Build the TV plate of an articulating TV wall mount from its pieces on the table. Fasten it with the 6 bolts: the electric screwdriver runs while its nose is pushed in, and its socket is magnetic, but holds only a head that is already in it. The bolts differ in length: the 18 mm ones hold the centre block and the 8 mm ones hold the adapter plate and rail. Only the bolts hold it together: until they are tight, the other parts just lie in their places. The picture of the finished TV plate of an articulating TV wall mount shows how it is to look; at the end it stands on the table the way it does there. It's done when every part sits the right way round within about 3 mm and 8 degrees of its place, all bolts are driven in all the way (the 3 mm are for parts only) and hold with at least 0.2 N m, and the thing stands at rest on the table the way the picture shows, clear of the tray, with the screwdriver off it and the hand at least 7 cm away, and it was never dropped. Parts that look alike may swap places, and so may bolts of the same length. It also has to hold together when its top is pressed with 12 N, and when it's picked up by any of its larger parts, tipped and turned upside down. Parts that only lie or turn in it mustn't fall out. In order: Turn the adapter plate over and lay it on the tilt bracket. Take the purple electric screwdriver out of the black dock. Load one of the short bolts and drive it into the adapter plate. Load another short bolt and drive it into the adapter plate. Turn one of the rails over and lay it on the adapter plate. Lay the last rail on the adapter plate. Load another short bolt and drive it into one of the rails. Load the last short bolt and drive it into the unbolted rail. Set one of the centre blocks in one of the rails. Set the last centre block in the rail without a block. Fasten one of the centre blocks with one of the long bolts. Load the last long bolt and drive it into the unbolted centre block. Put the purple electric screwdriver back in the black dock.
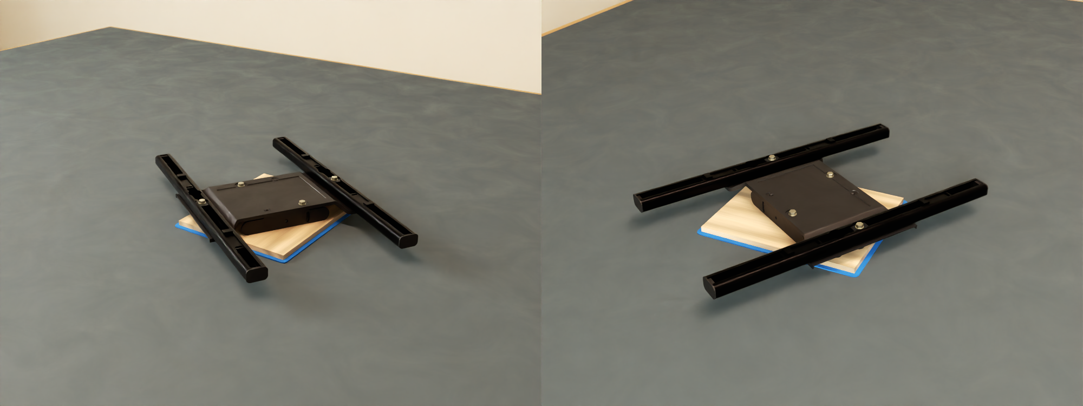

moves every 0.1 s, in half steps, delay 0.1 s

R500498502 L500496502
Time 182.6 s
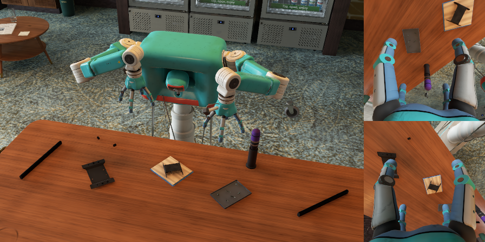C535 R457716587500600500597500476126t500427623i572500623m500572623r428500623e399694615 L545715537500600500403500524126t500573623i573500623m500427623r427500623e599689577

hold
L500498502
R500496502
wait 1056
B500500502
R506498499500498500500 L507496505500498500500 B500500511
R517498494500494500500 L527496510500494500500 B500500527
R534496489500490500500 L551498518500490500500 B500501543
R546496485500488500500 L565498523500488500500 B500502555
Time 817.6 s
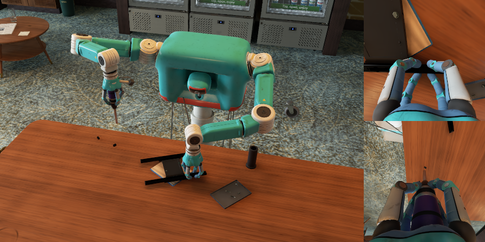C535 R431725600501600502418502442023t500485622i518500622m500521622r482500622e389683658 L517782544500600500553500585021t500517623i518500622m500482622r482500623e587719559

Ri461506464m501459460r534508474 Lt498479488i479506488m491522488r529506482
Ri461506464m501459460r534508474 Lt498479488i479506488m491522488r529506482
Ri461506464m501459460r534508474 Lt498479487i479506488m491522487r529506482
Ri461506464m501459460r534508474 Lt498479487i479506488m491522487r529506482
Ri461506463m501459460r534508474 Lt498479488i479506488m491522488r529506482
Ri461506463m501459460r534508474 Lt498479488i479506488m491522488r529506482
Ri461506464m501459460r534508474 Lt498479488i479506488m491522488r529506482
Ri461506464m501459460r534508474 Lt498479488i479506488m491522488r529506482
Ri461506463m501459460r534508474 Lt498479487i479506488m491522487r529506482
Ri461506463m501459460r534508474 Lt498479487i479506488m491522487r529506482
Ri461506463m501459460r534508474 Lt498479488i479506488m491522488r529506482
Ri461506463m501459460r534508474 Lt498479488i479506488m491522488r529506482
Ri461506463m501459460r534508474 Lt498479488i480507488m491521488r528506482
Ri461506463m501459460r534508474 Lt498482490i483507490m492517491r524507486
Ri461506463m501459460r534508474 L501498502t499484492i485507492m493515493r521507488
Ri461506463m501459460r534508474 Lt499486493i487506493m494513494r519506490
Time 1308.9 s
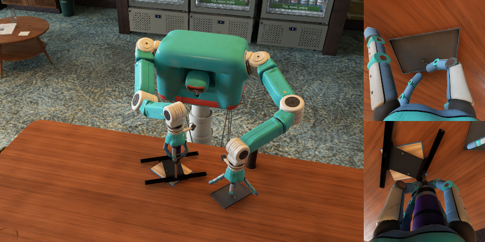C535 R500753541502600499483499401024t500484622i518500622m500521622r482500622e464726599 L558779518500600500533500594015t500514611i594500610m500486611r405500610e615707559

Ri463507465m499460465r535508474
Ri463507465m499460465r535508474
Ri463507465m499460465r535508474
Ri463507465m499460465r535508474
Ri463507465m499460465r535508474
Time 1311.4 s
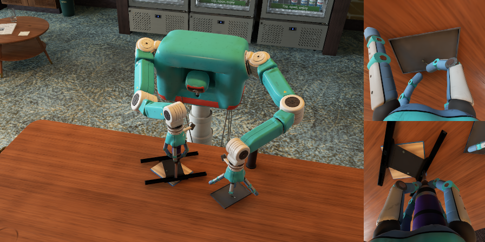C535 R500753541502600499490499401024t500484622i518500622m500521622r482500622e464725599 L558779518500600500533500594015t500514611i594500610m500486611r405500610e615707559

R500496502500494500500i463507465m499460465r535508474
Ri463507465m499460465r535508474
R500498502500496500500i463507465m499460465r535508474
R500496502500494500500i463507465m499460465r535508474
R500496502500494500500i463507465m499460465r535508474
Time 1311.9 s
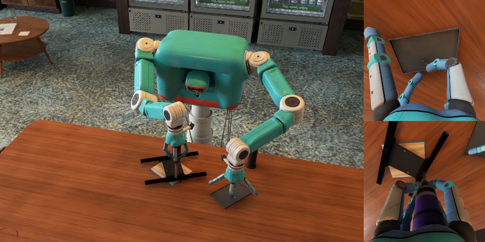C535 R500752541502600499494499400024t500484622i518500622m500521622r482500622e464725599 L558779518500600500533500594015t500514611i594500610m500486611r405500610e615707559

R500498502500494500500i463507465m499460465r535508474
Ri463507465m499460465r535508474
R500496502500496500500i463507466m499460465r535508474
R500496502500494500500i463507466m499460465r535508474
R500498502500494500500i463507466m499460465r535508474
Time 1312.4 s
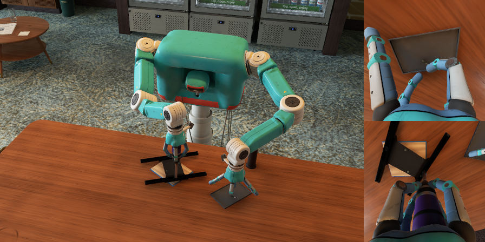C535 R500752541502600499499499400024t500484622i518500622m500521622r482500622e464725599 L558779518500600500533500594015t500514611i594500610m500486611r405500610e615707559

R500498502500494500500i463507466m499460465r535508474
R500496502500494500500i463507466m499460465r535508474
R500496502500496500500i463507466m499460465r535508474
R500496502500496500500i463507466m499460465r535508474
R500498502500494500500i463507466m499460465r535508474
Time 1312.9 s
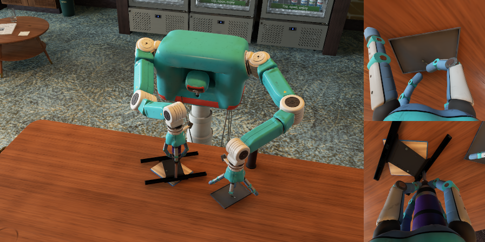C535 R500752541502600499504499400024t500484622i518500622m500521622r482500622e463725599 L558779518500600500533500594015t500514611i594500610m500486611r405500610e615707559

R500496502500494500500i463507466m499460465r535508474
R500496502500496500500i463507466m499460465r535508474
R500498502500496500500i463507466m499460465r535508474
R499498502500494500500i463507466m499460465r535508474
R499496502500494500500i463507466m499460465r535508474
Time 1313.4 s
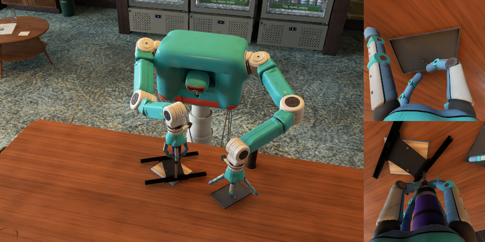C535 R500752541502600500509499400024t500484622i518500622m500521622r482500622e463725599 L558779518500600500533500594015t500514611i594500610m500486611r405500610e615707559

R500496502500494500500i463507466m499460465r535508474
R500498502i463507466m499460465r535508474
R500498502500496500500i463507466m499460465r535508474
R500496502500494500500i463507466m499460465r535508474
R500496502500494500500i463507466m499460465r535508474
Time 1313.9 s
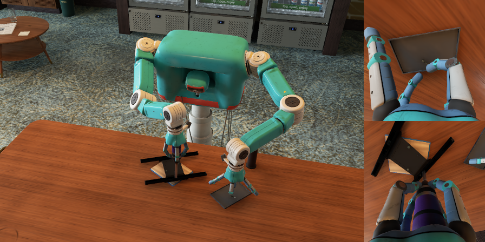C535 R500753541502600500513499401024t500484622i518500622m500521622r482500622e463724599 L558779518500600500533500594015t500514611i594500610m500486611r405500610e615707559

R500496502500494500500i463507466m499460465r535508474
R500496502500494500500i463507466m499460465r535508474
R500498502500496500500i463507466m499460465r535508474
R500498502500496500500i463507466m499460465r535508474
R500496502500494500500i463507466m499460465r535508474
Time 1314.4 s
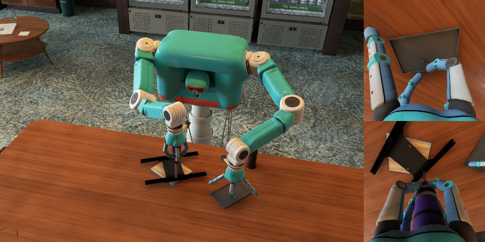C535 R500753541502600500518499402024t500484622i518500622m500521622r482500622e463724599 L558779518500600500533500594015t500514611i594500610m500486611r405500610e615707559

R500496502500494500500i463507466m499460465r535508474
R500498502500496500500i463507466m499460465r535508474
R500498502500496500500i463507466m499460465r535508474
R500496502500494500500i463507466m499460465r535508474
R500496502500494500500i463507466m499460465r535508474
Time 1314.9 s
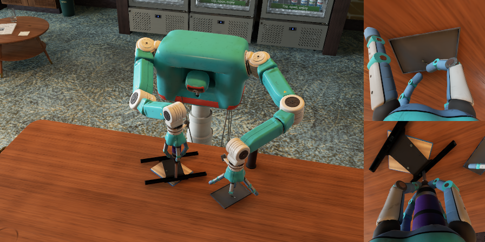C535 R500752541502600500523499403024t500484622i518500622m500521622r482500622e462724599 L558779518500600500533500594015t500514611i594500610m500486611r405500610e615707559

R500498502500494500500i463507466m499460465r535508474
Ri463507466m499460465r535508474
R500496502500496500500i463507466m499460465r535508474
R500496502500494500500i463507466m499460465r535508474
R500496502500494500500i463507466m499460465r535508474
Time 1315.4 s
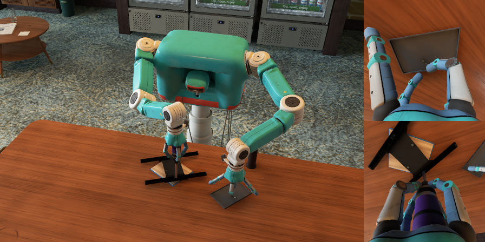C535 R500752541503600500528499404024t500484622i518500622m500521622r482500622e462724599 L558779518500600500533500594015t500514611i594500610m500486611r405500610e615707559

R500496502500494500500i463507466m499460465r535508474
R500498502500494500500i463507466m499459465r535508474
Ri463507466m499459465r535508474
R500496502500496500500i463507466m499460465r535508474
R500496502500494500500i463507466m499460465r535508474
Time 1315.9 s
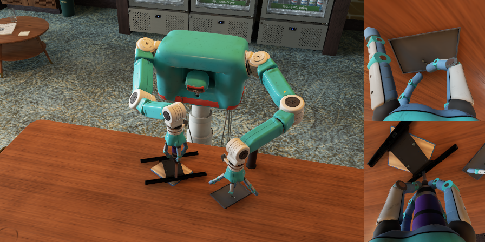C535 R500752541503600500532499405024t500484622i518500622m500521622r482500622e462724598 L558779518500600500533500594015t500514611i594500610m500486611r405500610e615707559

R500496502500494500500i463508466m499459465r535508474
R500498502500494500500i463508466m499459465r535508474
R500496502500494500500i463508466m499459465r535508474
R500496502500496500500i463508466m499460465r535508474
R500498502500496500500i463508466m499459465r535508474
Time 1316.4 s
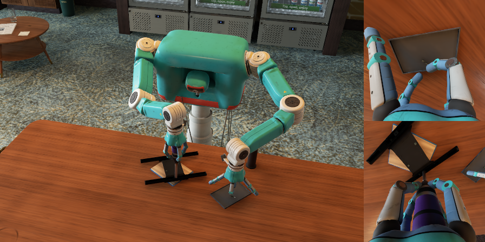C535 R500752541503600500537499407024t500484622i518500622m500521622r482500622e462723598 L558779518500600500533500594015t500514611i594500610m500486611r405500610e615707559

R500496502500494500500i463508466m499460465r535508474
R500496502500494500500i463508466m499460465r535508474
R500496502500496500500i463508466m499459465r535508474
R500496502500496500500i463508466m499460465r535508474
R500498502500494500500i463508466m499459465r535508474
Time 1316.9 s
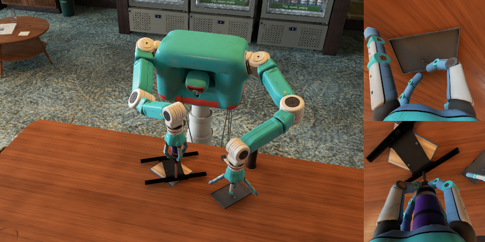C535 R500752541503600500541499409024t500484622i518500622m500521622r482500622e462723598 L558779518500600500533500594015t500514611i594500610m500486611r405500610e615707559

R500496502500494500500i463508466m499459465r535508474
R500496502500494500500i463508466m499460465r535508474
Ri463508466m499459465r535508474
R499498502500496500500i463508466m499459465r535508474
R499498502500494500500i463508466m499459465r535508474
